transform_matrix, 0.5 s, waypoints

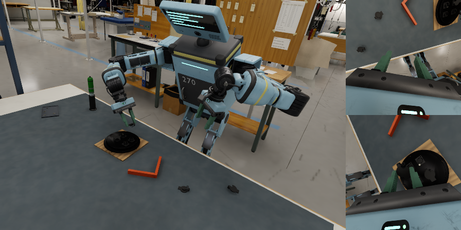R 520 -120 889, -2 52 -85, 94 -28 -19, 33. L 455 248 1030, 0 -26 -97, -41 -88 24, 62. Base. Camera 1191 592 1466, -73 -50 -47, -60 79 10
right matrix: 0.337 0.942 -0.016 0.520 0.805 -0.279 0.523 -0.120 0.488 -0.189 -0.852 0.889; gripper: 0.033
left matrix: 0.911 -0.413 -0.002 0.455 -0.399 -0.880 -0.258 0.248 0.105 0.236 -0.966 1.030; gripper: 0.062
base: 0.000 0.000 0.000

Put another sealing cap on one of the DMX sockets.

right matrix: 0.285 0.958 -0.024 0.533 0.938 -0.273 0.214 -0.161 0.198 -0.083 -0.977 0.842; gripper: 0.000
left matrix: 0.858 -0.513 -0.002 0.449 -0.513 -0.858 0.001 0.285 -0.002 0.000 -1.000 1.046
